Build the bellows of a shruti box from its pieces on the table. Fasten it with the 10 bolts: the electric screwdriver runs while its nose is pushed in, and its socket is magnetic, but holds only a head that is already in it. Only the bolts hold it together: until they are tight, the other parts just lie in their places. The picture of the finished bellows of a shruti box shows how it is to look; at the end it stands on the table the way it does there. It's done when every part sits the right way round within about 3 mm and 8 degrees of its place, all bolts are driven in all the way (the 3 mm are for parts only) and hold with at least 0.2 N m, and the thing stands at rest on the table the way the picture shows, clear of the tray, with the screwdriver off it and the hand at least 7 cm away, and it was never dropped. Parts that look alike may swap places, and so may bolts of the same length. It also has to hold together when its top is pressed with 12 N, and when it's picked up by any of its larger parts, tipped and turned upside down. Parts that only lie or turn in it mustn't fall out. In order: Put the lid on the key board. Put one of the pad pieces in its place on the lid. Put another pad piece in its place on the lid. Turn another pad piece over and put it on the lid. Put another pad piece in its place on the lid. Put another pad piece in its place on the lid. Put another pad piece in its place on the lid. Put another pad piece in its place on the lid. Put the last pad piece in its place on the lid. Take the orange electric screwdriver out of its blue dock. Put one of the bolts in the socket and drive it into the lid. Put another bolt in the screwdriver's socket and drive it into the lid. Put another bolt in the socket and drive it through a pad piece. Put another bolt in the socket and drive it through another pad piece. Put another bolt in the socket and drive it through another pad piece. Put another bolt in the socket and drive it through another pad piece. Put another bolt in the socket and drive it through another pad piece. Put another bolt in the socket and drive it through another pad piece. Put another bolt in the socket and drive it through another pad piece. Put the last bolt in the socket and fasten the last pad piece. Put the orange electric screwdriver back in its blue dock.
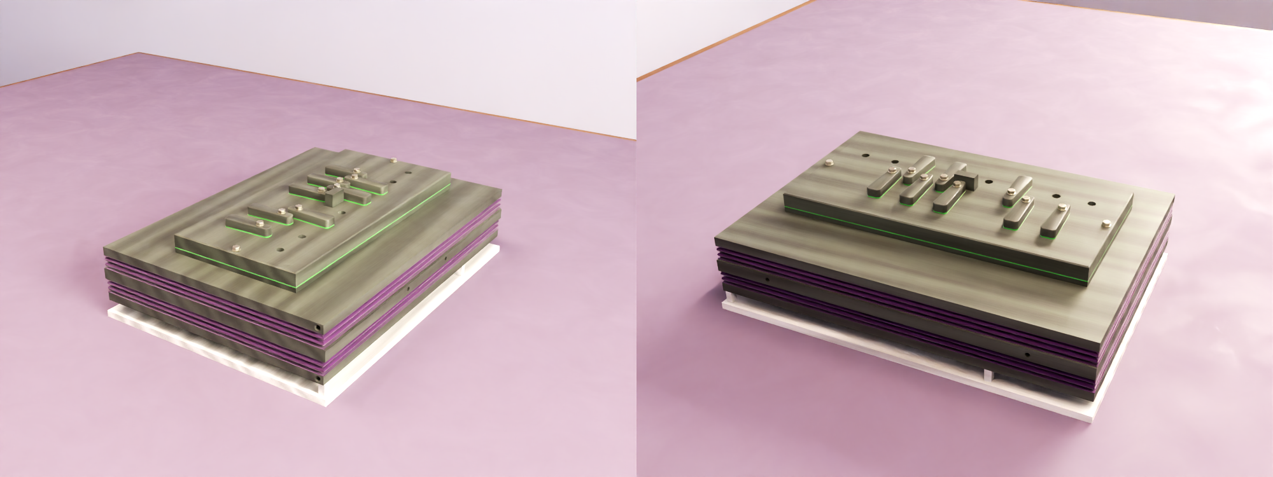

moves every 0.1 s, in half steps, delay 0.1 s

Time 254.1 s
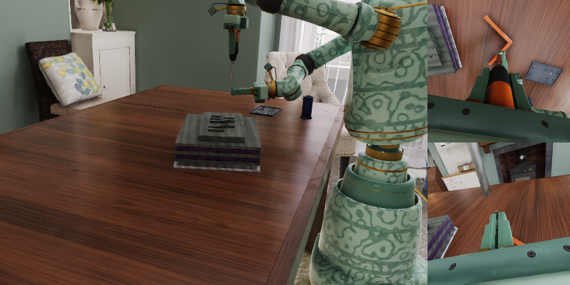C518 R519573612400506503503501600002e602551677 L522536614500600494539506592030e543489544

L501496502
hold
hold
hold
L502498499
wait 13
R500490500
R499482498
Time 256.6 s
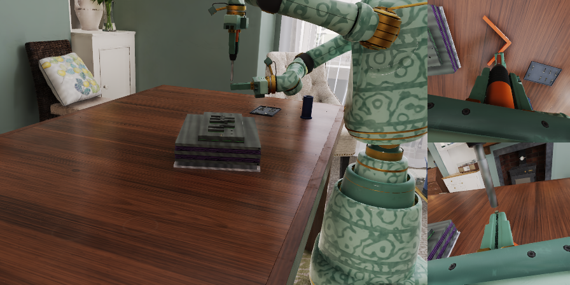C518 R519568611400507503503501600002e601549677 L522535614500600494539505592030e543489544

R500486500
R500486500e491494504
R502486499
R502486499
R500484500499500503500
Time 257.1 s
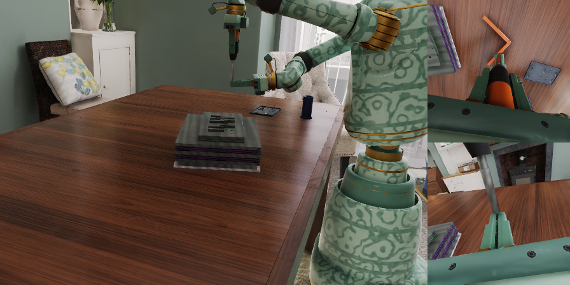C518 R518565611400507503503502600002e600548678 L522535614501600494539505592030e543489544

R500488500
hold
R500496500
R502500499
R502502499
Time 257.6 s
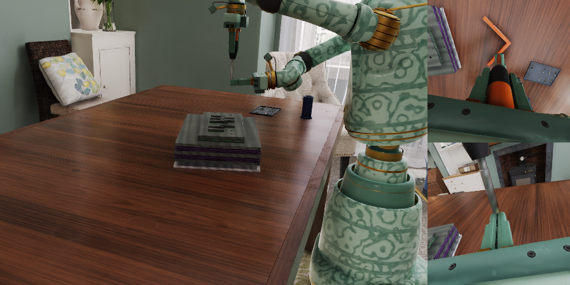C518 R518565612400507503503502600001e600548678 L522534614500600494539505592030e543489544

R502504499
R502502499
hold
hold
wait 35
R502498499500500500514
